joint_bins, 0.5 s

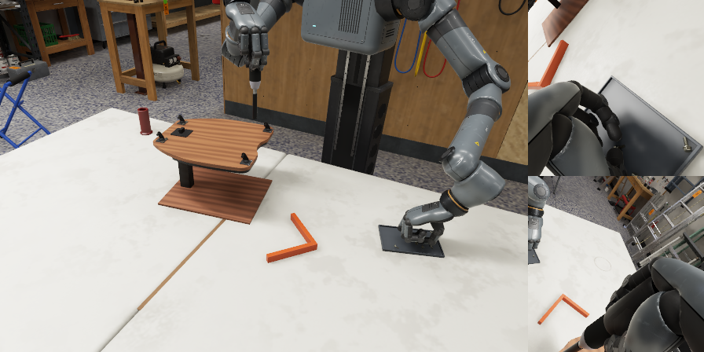R joints 44 14 -22 113 51 -97 -4, 536 32 1156, 5 7 -100, 41 91 8, 17, tips 10 29 122, 25 66 124, 6 61 124, -14 43 57. L joints -8 51 -1 84 83 -68 -87, 406 479 769, 5 13 -99, -34 94 11, 0, tips 17 -35 107, 25 -58 109, 6 -44 75, -13 -40 67. Torso joints 738. Base. Camera 1198 638 1406, -64 -55 -54, -66 75 2

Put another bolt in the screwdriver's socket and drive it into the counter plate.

152 123 112 102 177 138 85 7 128 128 128 128 128 128 128 128 128 128 128 128 128 128 128 128 128 128 128 0 128 128 128 128 128 128 128 128 128 128 128 128 128 128 128 128
